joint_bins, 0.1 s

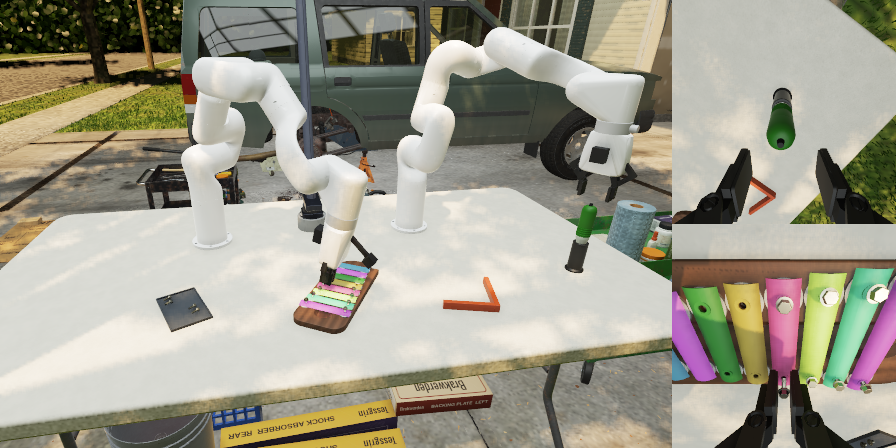R joints 48 25 -5 113 -1 55 -14, 417 -8 817, -11 -19 -98, 85 -53 0, 11. L joints -98 15 59 105 -14 68 84, 424 694 999, 0 0 -100, 87 50 0, 60. Camera 1308 -144 1360, -90 16 -41, 17 99 0

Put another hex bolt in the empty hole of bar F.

128 128 128 129 128 127 128 0 128 128 128 128 128 128 128 171
